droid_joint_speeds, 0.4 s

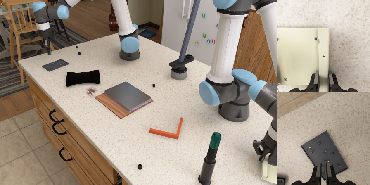R joints -37 14 111 125 90 -12, 557 -629 113, 0 0 -100, -42 -91 0, 8. L joints -72 -3 143 135 96 -47, 258 675 37, -13 -6 -99, 41 -91 0, 14. Camera 1036 817 761, -54 -62 -57, -76 65 1

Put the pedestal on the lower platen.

[0.00, 0.00, 0.00, 0.00, 0.00, 0.00, 0.89, 0.11, -0.49, -0.14, -0.65, -0.02, 0.20, 0.99]
